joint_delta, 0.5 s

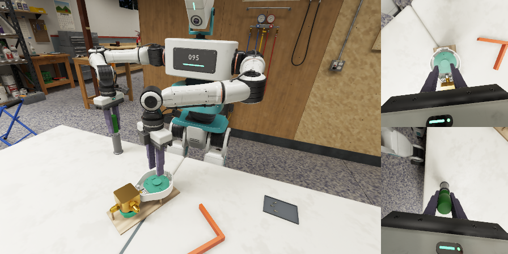R joints 79 73 -88 125 -98 85 -38, 359 -307 135, 0 0 -100, 100 2 0, 34. L joints 83 8 -93 71 -95 85 -141, 511 9 120, 0 0 -100, 41 91 0, 38. Torso joints 381. Base. Camera 933 280 540, -84 -30 -45, -36 93 4

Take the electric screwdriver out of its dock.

R540502538503556557497466 L495632500643487497725493 B500500500
